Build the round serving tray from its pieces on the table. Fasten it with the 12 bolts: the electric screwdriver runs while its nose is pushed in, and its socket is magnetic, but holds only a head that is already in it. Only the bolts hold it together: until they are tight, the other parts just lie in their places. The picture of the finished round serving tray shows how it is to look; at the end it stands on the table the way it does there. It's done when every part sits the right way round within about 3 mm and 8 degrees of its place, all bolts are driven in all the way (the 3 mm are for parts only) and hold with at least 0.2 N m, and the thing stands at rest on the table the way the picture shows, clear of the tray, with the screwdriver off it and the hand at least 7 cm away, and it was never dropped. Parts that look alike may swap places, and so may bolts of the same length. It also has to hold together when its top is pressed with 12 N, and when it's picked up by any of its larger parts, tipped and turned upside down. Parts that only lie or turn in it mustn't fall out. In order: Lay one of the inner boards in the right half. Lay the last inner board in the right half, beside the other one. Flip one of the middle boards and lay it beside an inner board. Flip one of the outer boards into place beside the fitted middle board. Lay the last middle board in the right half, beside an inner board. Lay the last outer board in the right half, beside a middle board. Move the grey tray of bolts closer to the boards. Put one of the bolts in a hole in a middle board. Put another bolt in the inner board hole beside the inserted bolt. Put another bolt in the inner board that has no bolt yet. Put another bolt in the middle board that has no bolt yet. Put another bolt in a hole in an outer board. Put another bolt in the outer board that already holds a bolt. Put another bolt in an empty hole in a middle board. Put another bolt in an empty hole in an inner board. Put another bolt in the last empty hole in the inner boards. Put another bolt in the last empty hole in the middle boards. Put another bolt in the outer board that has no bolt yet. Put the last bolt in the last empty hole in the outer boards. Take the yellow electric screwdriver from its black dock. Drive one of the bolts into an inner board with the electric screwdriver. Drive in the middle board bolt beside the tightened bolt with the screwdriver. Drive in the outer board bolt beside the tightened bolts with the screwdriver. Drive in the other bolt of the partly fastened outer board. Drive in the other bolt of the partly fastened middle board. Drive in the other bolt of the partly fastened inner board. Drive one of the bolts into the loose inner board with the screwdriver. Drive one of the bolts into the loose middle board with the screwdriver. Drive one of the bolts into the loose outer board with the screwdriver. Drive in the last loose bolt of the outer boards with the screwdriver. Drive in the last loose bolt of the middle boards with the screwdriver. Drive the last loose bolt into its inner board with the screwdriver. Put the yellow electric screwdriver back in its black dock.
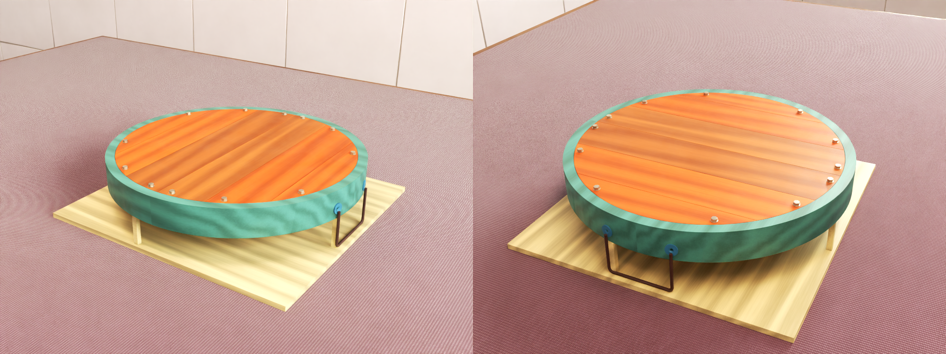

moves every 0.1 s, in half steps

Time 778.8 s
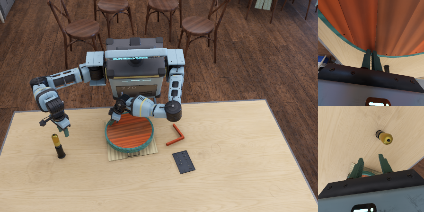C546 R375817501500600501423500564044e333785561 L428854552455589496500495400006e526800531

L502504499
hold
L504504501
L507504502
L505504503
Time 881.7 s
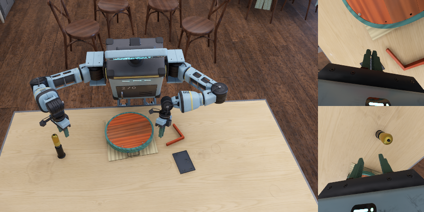C546 R375817501500600501423500564044e333786561 L508845522490593464554536576006e592786555

L459500531498518470500
L463502529499518469500
L464504527499518469500
L465506524501518468500e410480449
L469508523502516470500
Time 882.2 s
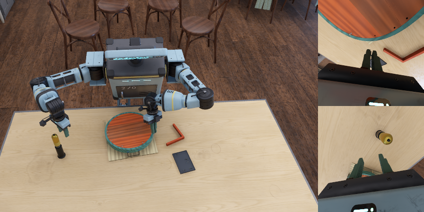C546 R375817501500600501423500564044e333785561 L498846529511592463574517565006e570781539

L473508520503516474500
L478508517504514476500
L484508515504512478500
L487514512504508484500
L488522510502504491500
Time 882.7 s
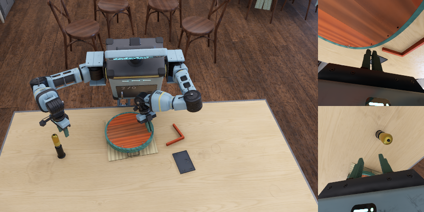C546 R375817501500600501423500564044e333785561 L493849533525590464582499557006e552780532

L491526507
L495524504
L498518501
L500508500
hold
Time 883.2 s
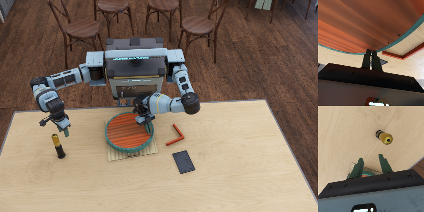C546 R375817501500600501423500564044e333785561 L492854534526590464582499557006e549784531

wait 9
L500502500
L502504499
L502506499
L502506499
L501504502
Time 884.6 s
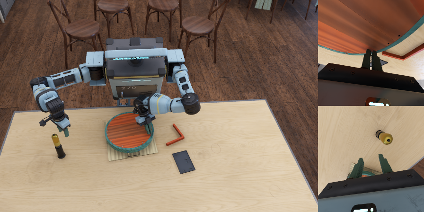C546 R375817501500600501423500564044e333785561 L493855534526590464582499557006e550785531

L501504504
L499504504
L495504504e491496498
hold
L496502499
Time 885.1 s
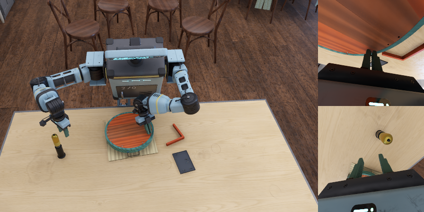C546 R375817501500600501423500564044e333785561 L492855534526589464582499557006e548784531

L497502497
L497504497
L499504496
L501500498500502500500
hold
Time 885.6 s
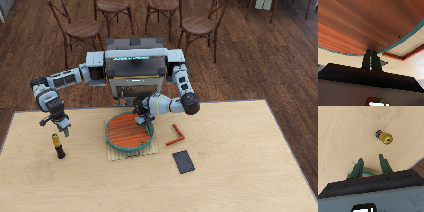C546 R375817501500600501423500564044e333785561 L492855534526590464583498556006e549784531

L502498501
hold
L501500502
L498502501
L498502499
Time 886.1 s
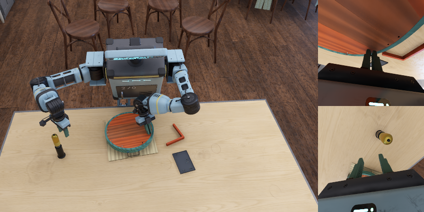C546 R375817501500600501423500564044e333785561 L492855534526590464583499556006e549784531

L499502498
L500502500
L500502500
L500502500
hold
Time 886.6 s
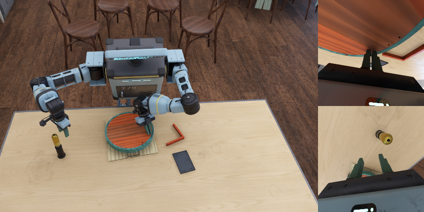C546 R375817501500600501423500564044e333785561 L492856534526590464583499556006e549784531

hold
hold
hold
hold
hold
